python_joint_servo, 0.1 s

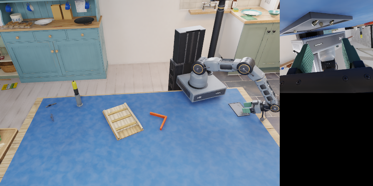R joints -37 66 72 -5 104 -3, 378 220 58, -65 -60 -47, 67 -74 1, 60. Torso joints 475. Base. Camera 1235 -831 1085, -76 22 -61, 30 95 -3
arm.servo_j([-0.644, 1.153, 1.261, -0.079, 1.809, -0.057])
arm.gripper.move(0.060)
torso.move(0.475)
base.move(0.000, 0.000, 0.000)

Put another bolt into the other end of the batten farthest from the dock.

arm.servo_j([-0.646, 1.183, 1.234, -0.083, 1.805, -0.062])
